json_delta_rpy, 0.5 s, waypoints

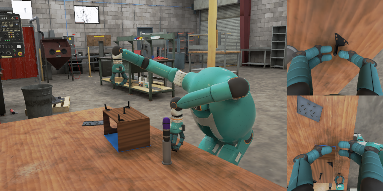R 491 -420 1033, 0 2 -100, -100 0 0, 14, tips 0 -16 129, 12 15 130, -12 15 131. L 472 182 780, 0 0 -100, -94 -35 0, 14, tips 0 16 130, 12 -15 131, -12 -15 130. Base. Camera 1261 1161 1319, -51 -84 -20, -85 52 -3

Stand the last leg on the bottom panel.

{"right": {"thumb": {"thumb_x": 0.0, "thumb_y": -0.2, "thumb_z": 0.1}, "index": {"index_x": 0.0, "index_y": 0.1, "index_z": -0.1}, "middle": {"middle_x": 0.0, "middle_y": 0.1, "middle_z": -0.1}}, "left": {"position": {"x": 0.2, "y": 0.4, "z": -4.3}, "rotation": {"roll": 0.0, "pitch": -0.1, "yaw": 0.0}, "grip": 0.05, "thumb": {"thumb_x": 0.0, "thumb_y": -5.3, "thumb_z": -2.0}, "index": {"index_x": 0.0, "index_y": 3.5, "index_z": -1.0}, "middle": {"middle_x": 0.0, "middle_y": 3.5, "middle_z": -1.0}}, "base": {"forward": 0.1, "left": 0.0, "turn_left": 0.0}}
